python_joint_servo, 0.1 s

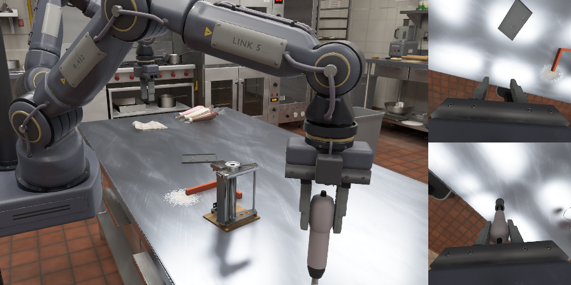R joints 46 38 -9 51 -7 75 -102, 392 -668 254, -1 0 -100, 78 -63 -1, 35. L joints 20 18 11 100 -27 62 14, 434 327 277, 0 0 -100, 18 -98 0, 47. Torso joints 566. Base. Camera 34 -1040 529, 42 86 -30, 90 -44 0
right.servo_j([0.799, 0.657, -0.160, 0.898, -0.120, 1.316, -1.789])
right.gripper.move(0.035)
left.servo_j([0.346, 0.311, 0.199, 1.746, -0.465, 1.079, 0.240])
left.gripper.move(0.047)
torso.move(0.566)
base.move(0.000, 0.000, 0.000)

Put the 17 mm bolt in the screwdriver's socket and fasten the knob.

right.servo_j([0.782, 0.618, -0.158, 0.818, -0.126, 1.437, -1.791])
right.gripper.move(0.025)
left.servo_j([0.346, 0.311, 0.199, 1.745, -0.465, 1.079, 0.240])
